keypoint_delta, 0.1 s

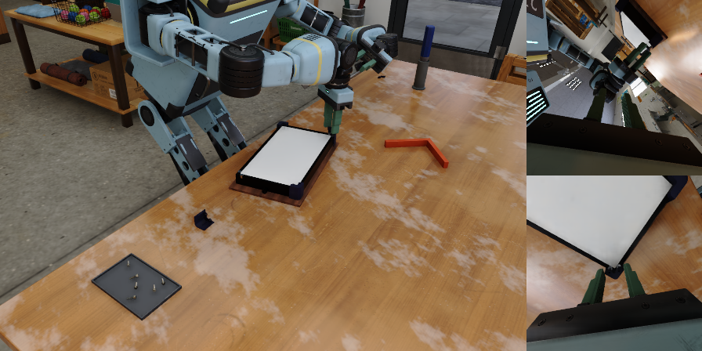R 190 580 1141, -2 100 -1, -36 0 93, 34. L 283 461 1316, -59 0 -81, 70 50 -51, 29. Base. Camera 645, 0 55 84, 100 0 0

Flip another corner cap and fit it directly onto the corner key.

R501505500497500504500500496 L500500500 B500500500
